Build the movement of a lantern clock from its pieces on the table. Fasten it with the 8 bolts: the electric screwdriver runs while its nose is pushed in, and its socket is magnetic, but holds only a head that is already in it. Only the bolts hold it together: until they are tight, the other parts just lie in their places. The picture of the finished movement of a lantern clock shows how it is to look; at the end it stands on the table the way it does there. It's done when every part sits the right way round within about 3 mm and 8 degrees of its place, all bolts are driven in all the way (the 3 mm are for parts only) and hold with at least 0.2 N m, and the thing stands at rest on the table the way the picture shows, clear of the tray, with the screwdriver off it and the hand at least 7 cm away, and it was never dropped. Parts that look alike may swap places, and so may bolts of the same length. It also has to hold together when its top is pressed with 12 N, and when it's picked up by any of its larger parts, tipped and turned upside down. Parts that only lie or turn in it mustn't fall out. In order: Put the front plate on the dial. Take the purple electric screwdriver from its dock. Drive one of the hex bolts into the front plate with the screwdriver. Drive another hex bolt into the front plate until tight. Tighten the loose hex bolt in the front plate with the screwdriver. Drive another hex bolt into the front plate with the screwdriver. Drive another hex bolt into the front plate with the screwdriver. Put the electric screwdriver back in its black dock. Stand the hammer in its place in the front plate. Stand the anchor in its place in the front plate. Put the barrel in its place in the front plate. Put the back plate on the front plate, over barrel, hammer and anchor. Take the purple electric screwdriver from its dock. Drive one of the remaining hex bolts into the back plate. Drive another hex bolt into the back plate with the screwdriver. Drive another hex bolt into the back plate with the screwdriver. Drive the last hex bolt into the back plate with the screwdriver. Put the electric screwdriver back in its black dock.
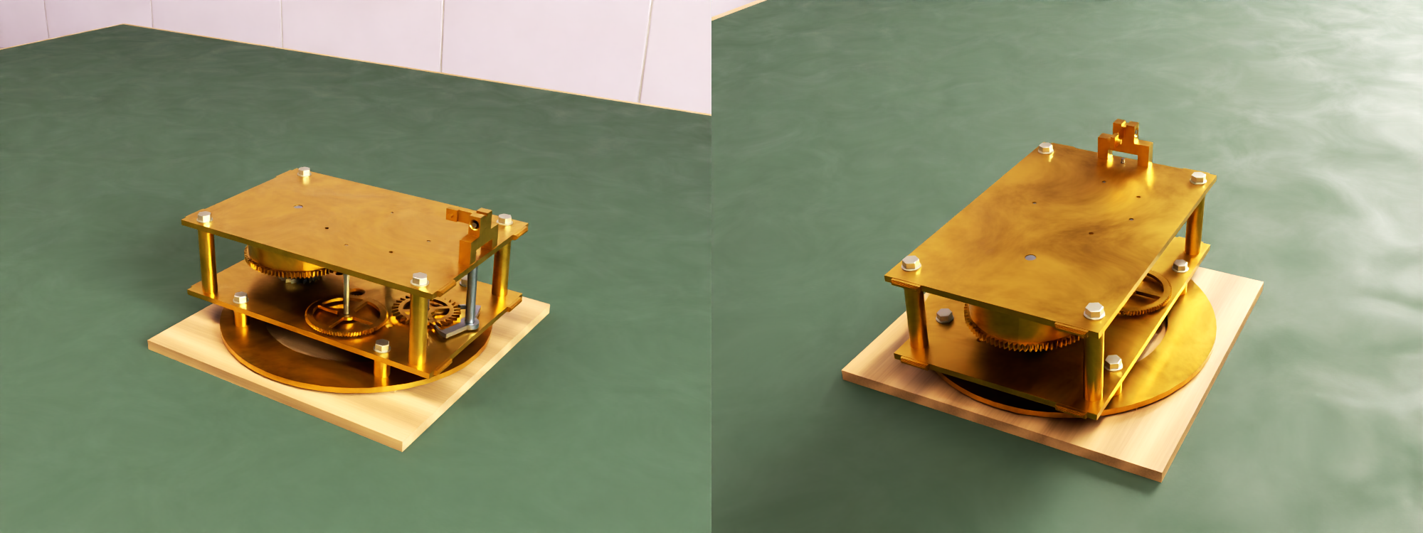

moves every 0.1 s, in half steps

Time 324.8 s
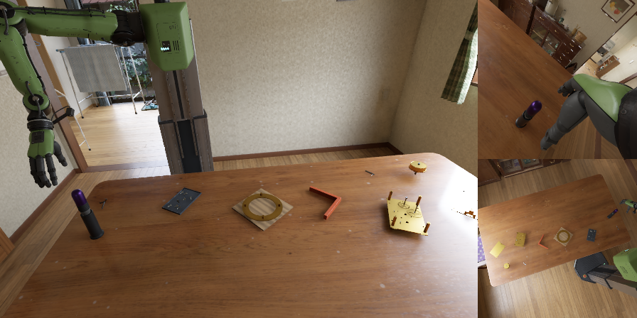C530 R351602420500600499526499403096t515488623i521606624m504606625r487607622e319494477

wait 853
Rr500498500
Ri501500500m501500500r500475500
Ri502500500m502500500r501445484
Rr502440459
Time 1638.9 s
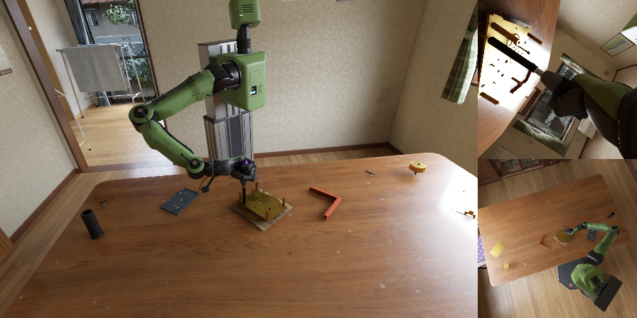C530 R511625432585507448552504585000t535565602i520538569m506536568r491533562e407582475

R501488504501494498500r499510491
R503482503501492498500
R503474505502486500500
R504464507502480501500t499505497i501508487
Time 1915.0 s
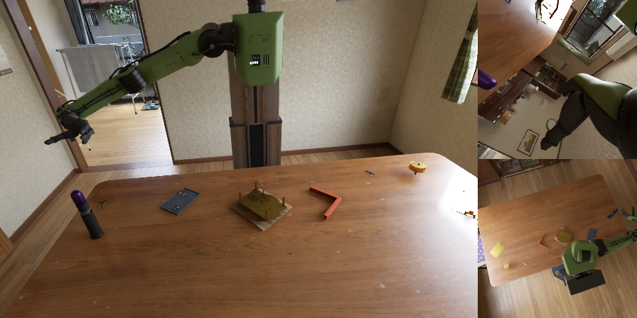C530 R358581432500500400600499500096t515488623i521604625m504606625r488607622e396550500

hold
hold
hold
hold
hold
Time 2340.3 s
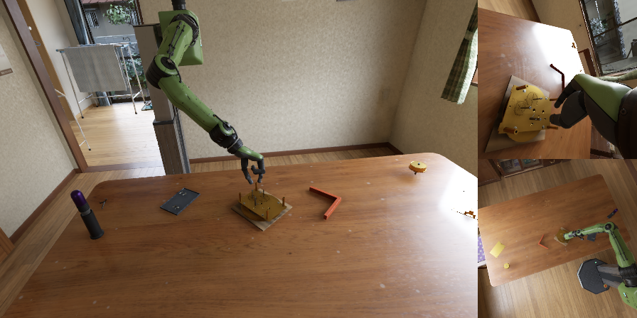C530 R509638445511587452596502526007t515531624i516563626m506543574r490541566e433541474

R566496533489488482500
R576494538487488481500
R583492541483490482500
R585492540481492484500
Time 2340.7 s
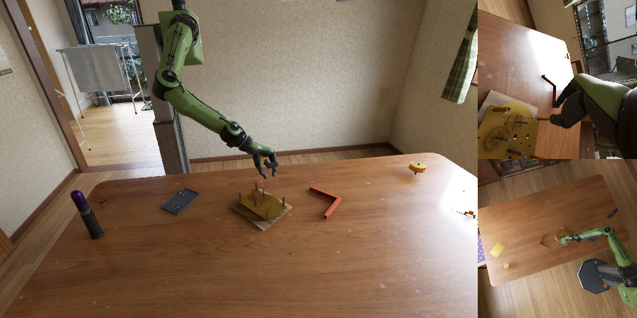C530 R524637452526580445594493534007t515531624i516563626m506543574r490541566e434554480

R587490540480494487500
R587488542479496491500
R586486544480500495500
R581484543481500499500
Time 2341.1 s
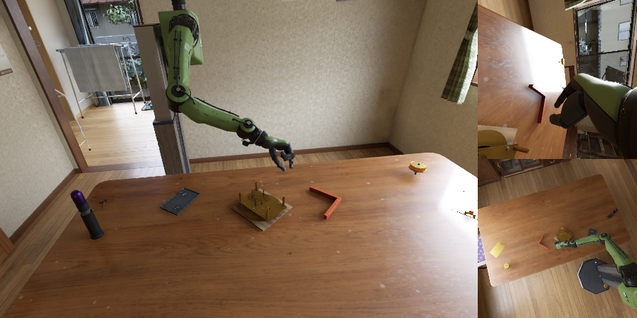C530 R543634460533569435592492538007t515531624i516563626m506543574r490541566e441569490

R574484541484500500500
R562486534486500503500
R551488528490500502500
R534490520492498502500
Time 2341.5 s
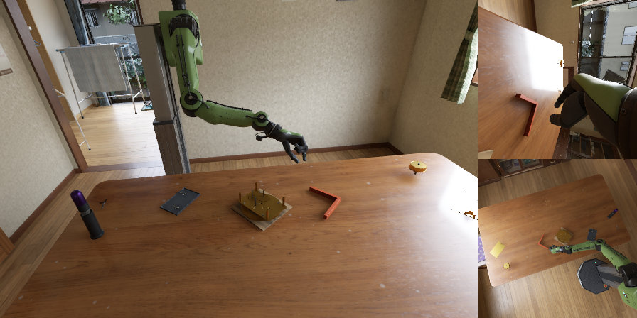C530 R556631467532563429592497538007t515531624i516563626m506543574r490541566e451578499

R520494513
R510498508499500502500
hold
hold
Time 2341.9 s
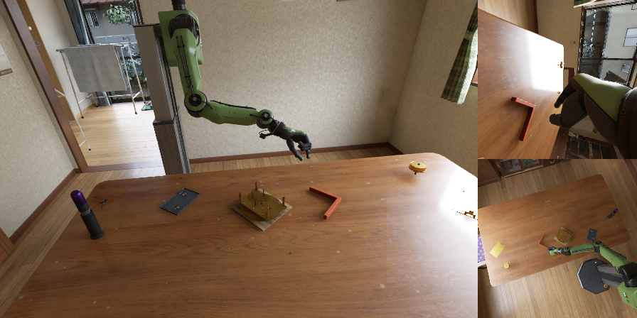C530 R559630469531562428592499539007t515531624i516563626m506543574r490541566e454579501

hold
hold
hold
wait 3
R498500499500500500500 B504500496
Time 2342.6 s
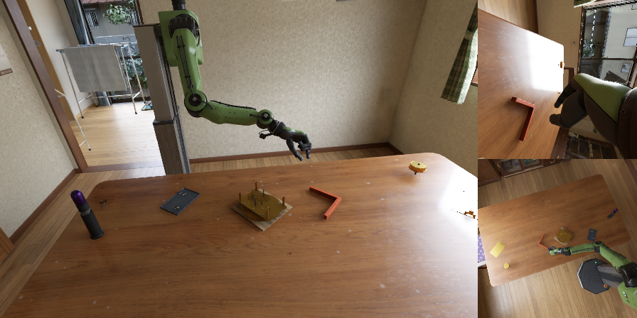C530 R559630469531562428592499539007t515531624i516563626m506543574r490541566e454579501

R491500488500502500500 B512500487
R478500472500504502500 B523499475
R467500459500508502500 B534499463
R461500454503508503500 B544498453
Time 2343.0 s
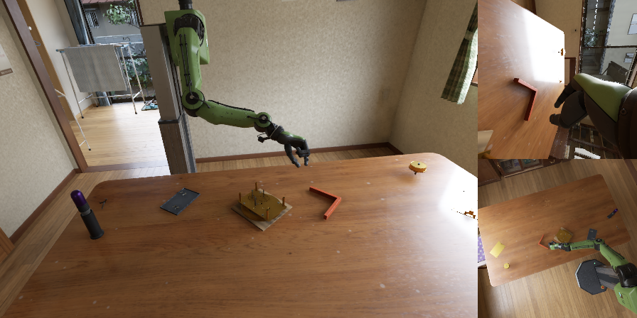C530 R553629453522562425596500528007t515531624i516563626m506543574r490541566e453576496

R460500457503508503500 B553497444
R458502463503508503500 B560497435
R461500471502508501500 B565496431
R469500477502506501500 B568495427
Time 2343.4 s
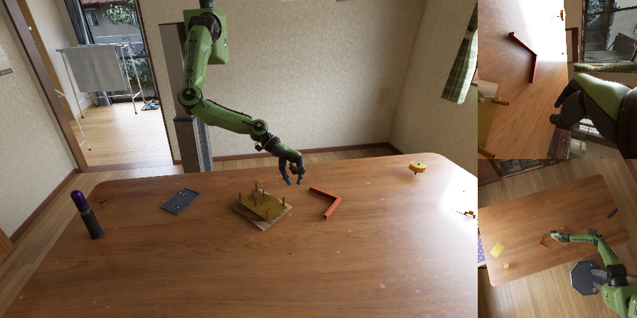C530 R539629424502564423600501503007t515531624i516563626m506543574r490541566e452571487

R475500484500506502500 B569495425
R485500491 B569495428
R497500497500500500500 B566496430
R507502502 B562496435
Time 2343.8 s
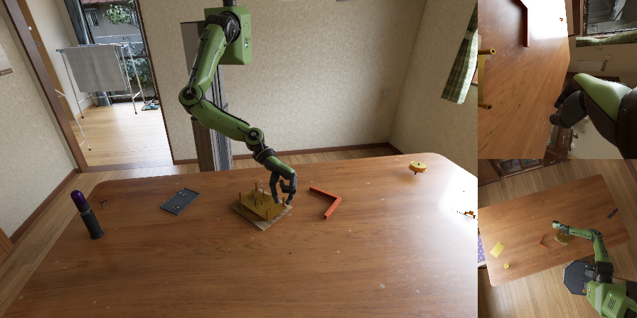C530 R526630402484564425598501481007t515531624i516563626m506543574r490541566e455568481

R516500506500498500500 B556497440
R524498506498496499500 B548497449
R537498507498494499500 B538498459
R544500511496492499500 B528499471
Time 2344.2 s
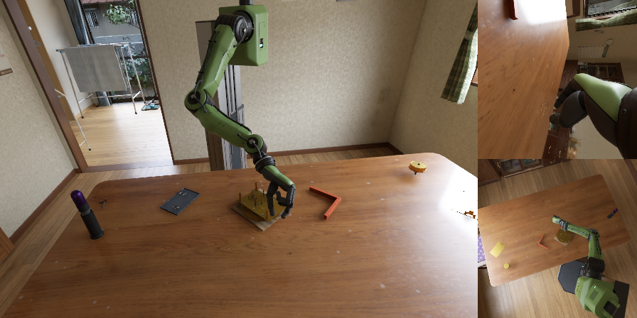C530 R523630390476564427595501470007t515531624i516563626m506543574r490541566e461571478

R557498512496490499500 B517499484
R564498515496490499500 B506499493
R555498513498492499500 B500499492
B499499485
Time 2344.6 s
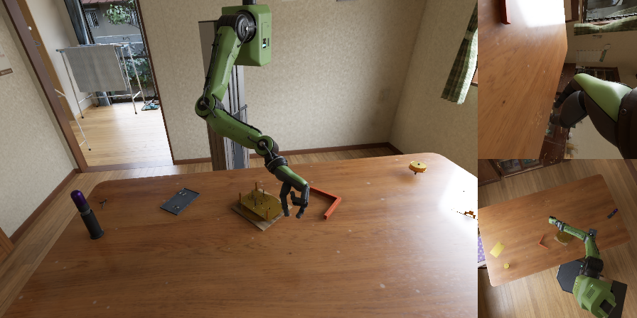C530 R532630390479562424596499473007t515531624i516563626m506543574r490541566e469577479

R487498499500502500500 B500499474
R461500493502504500500 B500499465
R450500490502506500500 B500499456
R449498493502506500500 B500499449
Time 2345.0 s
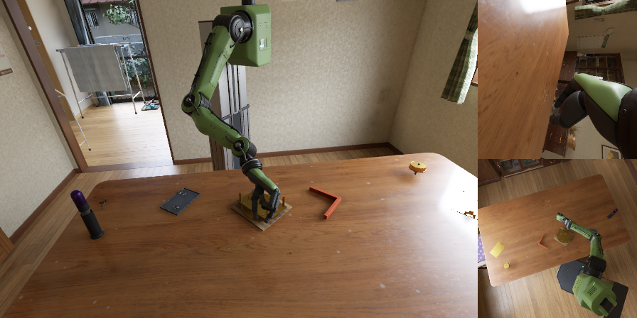C530 R504630387469563429592500460007t515531624i516563626m506543574r490541566e457575482

R452498498502508501500 B500499442
R457498501502506501500 B500499436
R461498500502506500500 B500499430
R461500502502506500500 B499499425
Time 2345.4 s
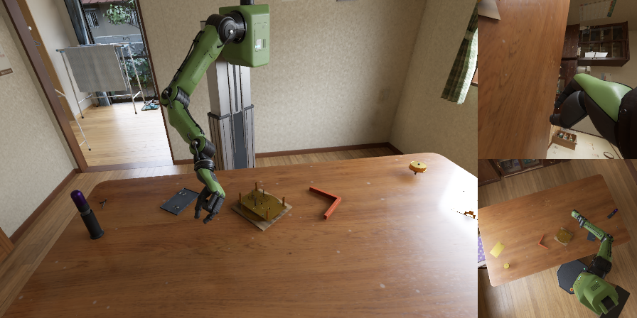C530 R460630391453564439579501439007t515531624i516563626m506543574r490541566e435570492

R466500505502506500500 B499499421
R470498506502504500500 B500499418
R479498505502504500500 B500499416
R486498503 B499499416
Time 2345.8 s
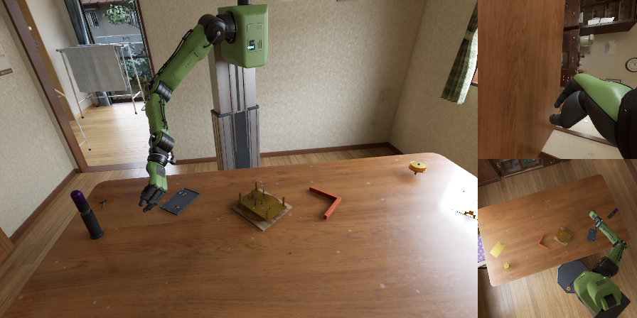C530 R412630409439565455560501420007t515531624i516563626m506543574r490541566e414567511

R492498502500502502500 B499499416
B499499417
R502500500 B499499419
R507500496500498500500 B499499422
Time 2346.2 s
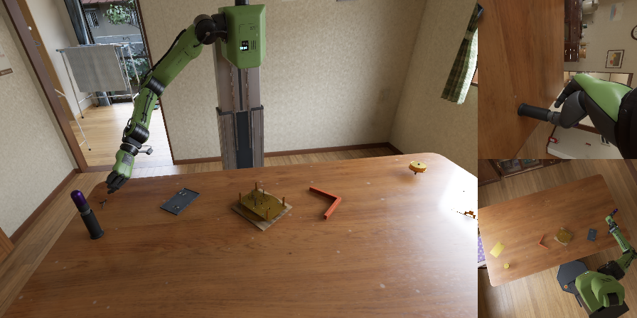C530 R374630436429565472539502408007t515531624i516563626m506543574r490541566e401567535

R513498493 B500499426
R517498485498496500500 B499499432
R522500480498496500500 B499499438
R525500475499496502500 B499499445
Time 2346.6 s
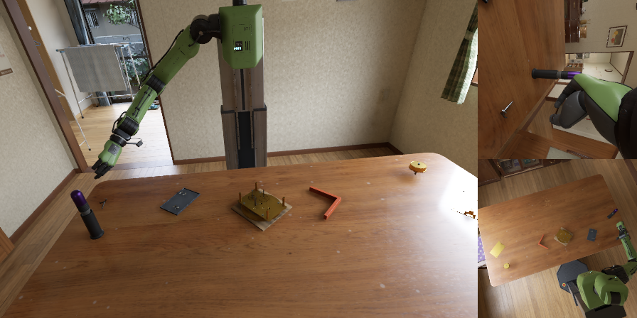C530 R353630460425564483523501403007t515531624i516563626m506543574r490541566e396569555

R526500473499494502500 B499499452
R529500468499494502500 B499499461
R532500465498494500500 B499499469
R533500460497492503500 B500499479
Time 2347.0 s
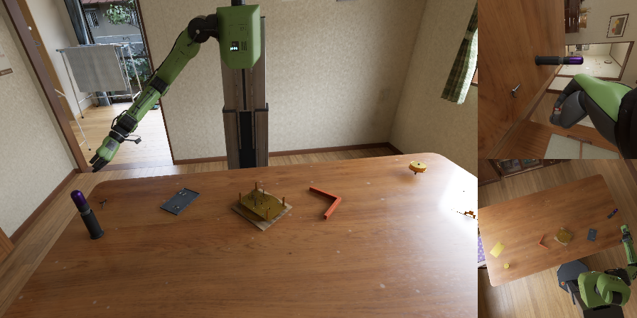C530 R347630470423563487517500401007t515531624i516563626m506543574r490541566e398573564

R536500456499492502500 B500499488
R536502456499492502500
R533500459499494502500
R526500471498496500500
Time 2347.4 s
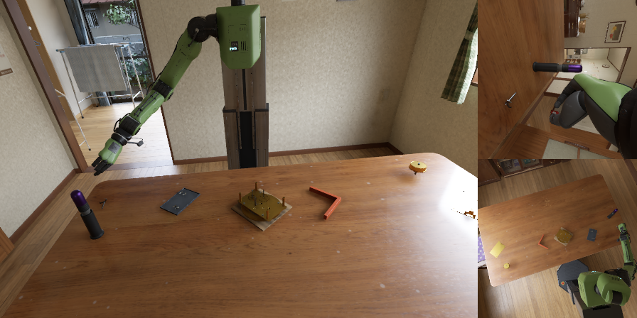C530 R352630463423562483521499402007t515531624i516563626m506543574r490541566e403578561

R514500484
R505500495500498500500
hold
hold
hold
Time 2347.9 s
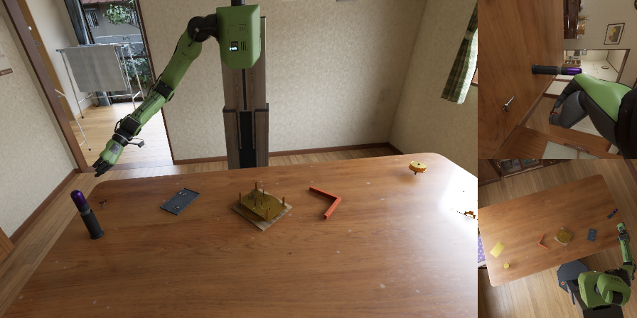C530 R353630461423561482521499402007t515531624i516563626m506543574r490541566e404579559

hold
hold
R500500500500500500500 B500500500
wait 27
R500504500
R500516500e500516500
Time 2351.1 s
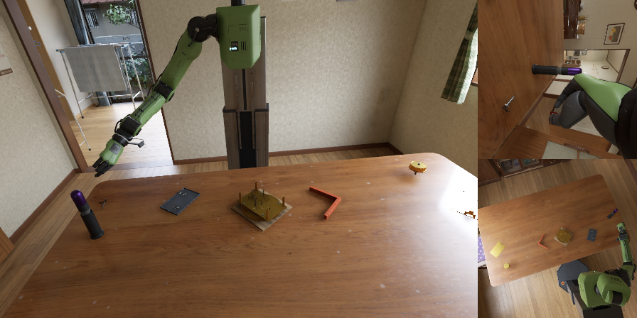C530 R353630461423561482521499402007t515531624i516563626m506543574r490541566e404579559

R502530500e500532500
R502544500e499548502
R500554500e499556502
R500562500e499566502
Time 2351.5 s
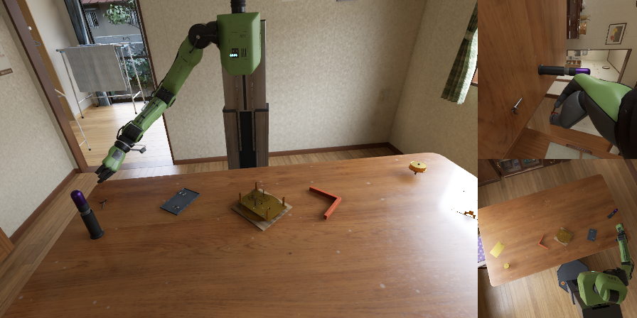C530 R353639461423562482522499402007t515531624i516563626m506543574r490541566e405587559

R502564500e497572503
R502564500e493574506
R500558500e489574507
R500546500e488568509
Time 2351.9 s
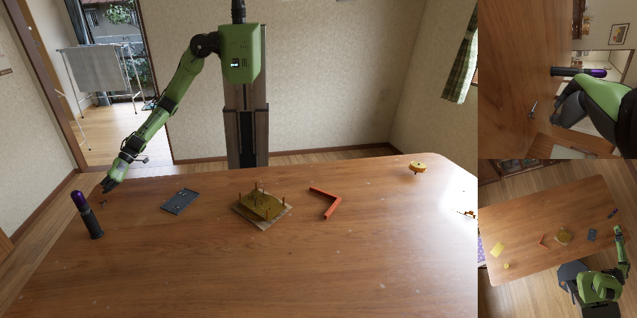C530 R353652461424562482522499402007t515531624i516563626m506543574r490541566e406598558

R500534500e486560510
R500520500e486544510
hold
hold
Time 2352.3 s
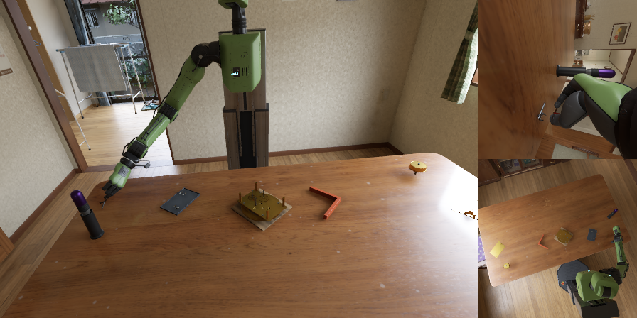C530 R353657462423562482522499402007t515531624i516563626m506543574r490541566e405606559

hold
hold
hold
hold
hold
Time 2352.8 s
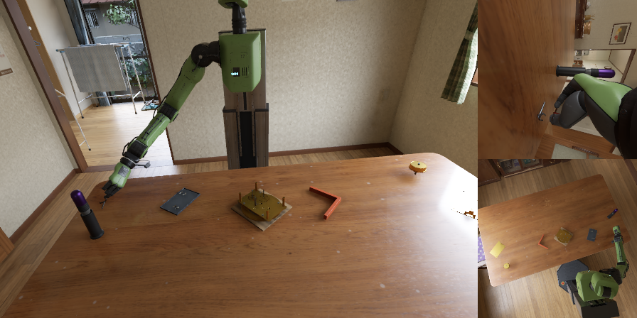C530 R353657462423562482522499402007t515531624i516563626m506543574r490541566e405606559

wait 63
R500504500
R499508502
R495514505500502498500
R493518506
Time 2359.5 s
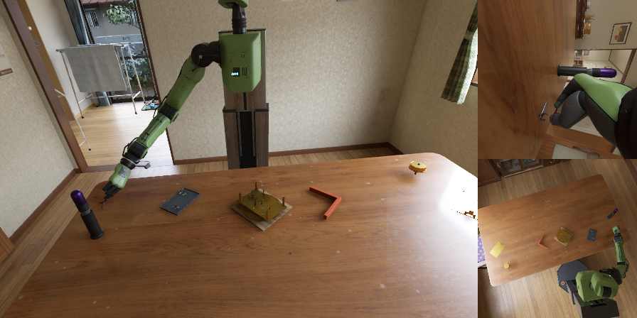C530 R353659462423562483521499402007t515531624i516563626m506543574r490541566e405606559

R493518504500502498500
R492516502
R494514500500502500500
R494510500
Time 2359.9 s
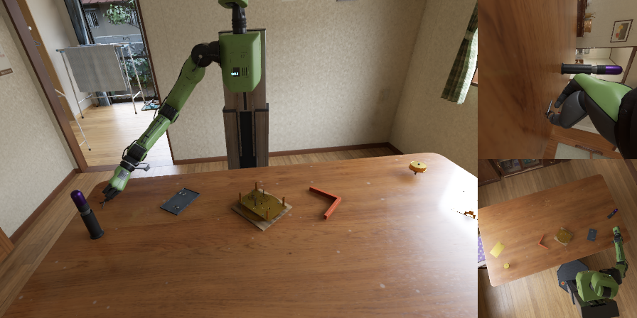C530 R351662463424563483520499402007t515531624i516563626m506543574r490541566e406607557

R496510499
R496508499
R498506499
R498502499
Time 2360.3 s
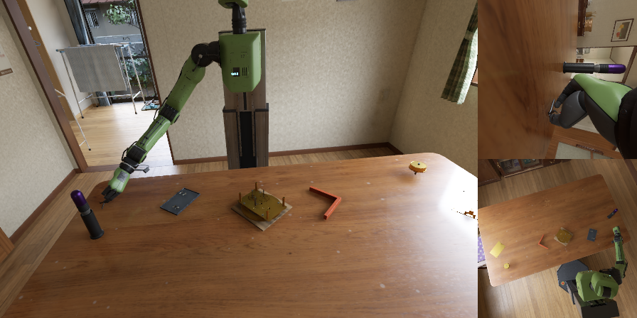C530 R350664462424563484520499402007t515531624i516563626m506543574r490541566e407607556

hold
R500500500
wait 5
Rt500501500i500498500
Rt500502499i500497499
Rt501506498i501493498m500500499r500500499
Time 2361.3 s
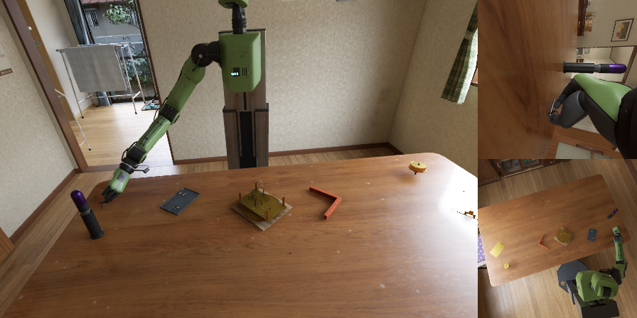C530 R350664462424563484520499402005t515532624i516560625m506543574r490541566e407607556

Rt501510497i501490497m500500497r500500497
Rt501510497i501490497
Rm500500497r500500497
Rm500500497r500500497
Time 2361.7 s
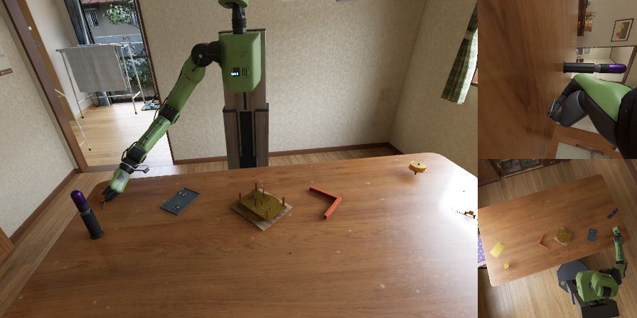C530 R350664462424563484520499402000t516539622i517553623m507543571r490541562e407607556

Rt500504499m500500497
Rm500500497r500501497
Rt501505499m500500497r500501497
Ri501496499m500500497
Rm500500497r500501497
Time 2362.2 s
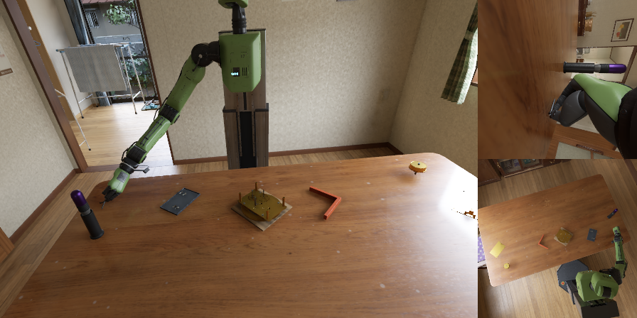C530 R350664462424563484520499402000t516540622i517553624m507544566r490542558e407607556

Rt500505499i501495498m500500497
Ri501494498m500501498r500501498
Rm500501498
Rt501506498m500501499
